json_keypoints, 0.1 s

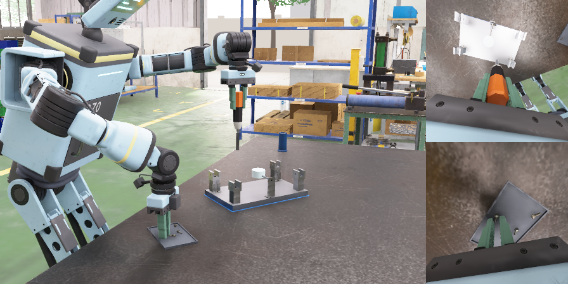R 451 -297 15, 0 0 -100, 5 100 0, 13. L 562 119 316, 1 -1 -100, -69 -73 0, 30. Base. Camera 919 -1448 558, -27 94 -22, 96 27 0
{"right": {"points": [450.7, -296.7, 135.0, 450.2, -313.0, 15.0, 451.7, -280.4, 15.0]}, "left": {"points": [561.0, 120.0, 436.1, 544.6, 101.2, 316.1, 578.8, 137.3, 316.1]}, "base": [0.0, 0.0, 0.000]}

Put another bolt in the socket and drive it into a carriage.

{"right": {"points": [450.7, -296.7, 134.0, 450.4, -306.7, 14.0, 451.5, -286.8, 14.0]}, "left": {"points": [560.9, 119.9, 437.1, 554.7, 111.9, 317.1, 568.4, 126.4, 317.1]}, "base": [0.1, 0.2, 0.000]}
